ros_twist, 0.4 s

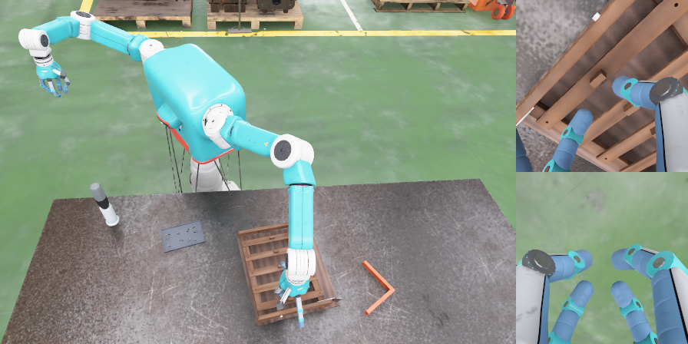R 442 -320 271, 1 -1 -100, 92 -39 1, 26, tips 0 -20 123, 20 0 123, 0 20 123, -20 0 123. L 134 791 97, -1 0 -100, 93 -38 -1, 28, tips 0 21 123, 96 0 108, 0 -21 124, -92 0 112. Base. Camera 477 1020 1105, -41 -51 -76, -81 58 4

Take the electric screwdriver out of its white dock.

right_twist: {linear: {x: 0.000, y: 0.000, z: 0.000}, angular: {x: 0.00, y: 0.00, z: 0.00}}
right_gripper: {position: 0.027}
right_thumb: {thumb_x: 0.000, thumb_y: 0.000, thumb_z: 0.000}
right_index: {index_x: 0.000, index_y: 0.000, index_z: 0.000}
right_middle: {middle_x: 0.000, middle_y: 0.000, middle_z: 0.000}
right_ring: {ring_x: 0.000, ring_y: 0.000, ring_z: 0.000}
left_twist: {linear: {x: 0.081, y: -0.136, z: 0.066}, angular: {x: -0.37, y: -0.04, z: -0.07}}
left_gripper: {position: 0.080}
left_thumb: {thumb_x: 0.000, thumb_y: 0.074, thumb_z: 0.000}
left_index: {index_x: 0.000, index_y: 0.000, index_z: 0.000}
left_middle: {middle_x: 0.000, middle_y: -0.071, middle_z: -0.001}
left_ring: {ring_x: 0.000, ring_y: 0.000, ring_z: 0.000}
cmd_vel: {linear: {x: 0.000, y: 0.000}, angular: {z: 0.000}}
